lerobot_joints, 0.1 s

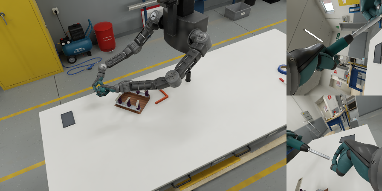R joints 33 20 -18 60 77 -43 12, 707 -172 127, 9 85 -52, 99 -14 -5, 0, tips 18 39 106, 20 51 108, 7 44 67, -10 41 59. L joints 61 10 -82 58 -54 -34 76, 783 -26 241, 93 13 -35, -33 72 -61, 0, tips 36 -63 103, 20 -36 69, 5 -35 69, -9 -33 62. Torso joints 387. Base. Camera 1079 1095 1340, -36 -60 -71, -81 59 -8
{"right_j1.pos": 33.3, "right_j2.pos": 19.6, "right_j3.pos": -18.5, "right_j4.pos": 59.9, "right_j5.pos": 77.1, "right_j6.pos": -43.2, "right_j7.pos": 11.7, "right_grip.pos": 0, "right_thumb_x.pos": 18.3, "right_thumb_y.pos": 38.7, "right_thumb_z.pos": 105.9, "right_index_x.pos": 19.6, "right_index_y.pos": 50.8, "right_index_z.pos": 107.9, "right_middle_x.pos": 6.6, "right_middle_y.pos": 43.9, "right_middle_z.pos": 66.5, "right_ring_x.pos": -9.7, "right_ring_y.pos": 41.4, "right_ring_z.pos": 59.5, "left_j1.pos": 61.3, "left_j2.pos": 9.7, "left_j3.pos": -82.4, "left_j4.pos": 57.6, "left_j5.pos": -54.4, "left_j6.pos": -34.4, "left_j7.pos": 75.8, "left_grip.pos": 0, "left_thumb_x.pos": 35.7, "left_thumb_y.pos": -63.3, "left_thumb_z.pos": 103.1, "left_index_x.pos": 19.9, "left_index_y.pos": -36.3, "left_index_z.pos": 69.2, "left_middle_x.pos": 5.5, "left_middle_y.pos": -35.1, "left_middle_z.pos": 68.5, "left_ring_x.pos": -9.2, "left_ring_y.pos": -32.5, "left_ring_z.pos": 62.4, "t1.pos": 387.1, "forward.pos": 0.0, "left.pos": 0.0, "turn_left.pos": 0.0}

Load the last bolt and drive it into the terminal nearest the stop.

{"right_j1.pos": 33.4, "right_j2.pos": 19.6, "right_j3.pos": -18.5, "right_j4.pos": 59.7, "right_j5.pos": 77.2, "right_j6.pos": -43.2, "right_j7.pos": 11.6, "right_grip.pos": 0, "right_thumb_x.pos": 18.3, "right_thumb_y.pos": 42.2, "right_thumb_z.pos": 104.1, "right_index_x.pos": 20.2, "right_index_y.pos": 48.3, "right_index_z.pos": 106.3, "right_middle_x.pos": 6.6, "right_middle_y.pos": 44.0, "right_middle_z.pos": 66.6, "right_ring_x.pos": -9.7, "right_ring_y.pos": 41.1, "right_ring_z.pos": 59.9, "left_j1.pos": 61.1, "left_j2.pos": 8.7, "left_j3.pos": -82.0, "left_j4.pos": 57.0, "left_j5.pos": -51.7, "left_j6.pos": -34.8, "left_j7.pos": 73.2, "left_grip.pos": 0, "left_thumb_x.pos": 34.6, "left_thumb_y.pos": -65.4, "left_thumb_z.pos": 102.0, "left_index_x.pos": 21.2, "left_index_y.pos": -44.2, "left_index_z.pos": 57.1, "left_middle_x.pos": 5.8, "left_middle_y.pos": -46.2, "left_middle_z.pos": 59.1, "left_ring_x.pos": -9.9, "left_ring_y.pos": -41.6, "left_ring_z.pos": 53.5, "t1.pos": 387.2, "forward.pos": 0.0, "left.pos": 0.0, "turn_left.pos": 0.0}
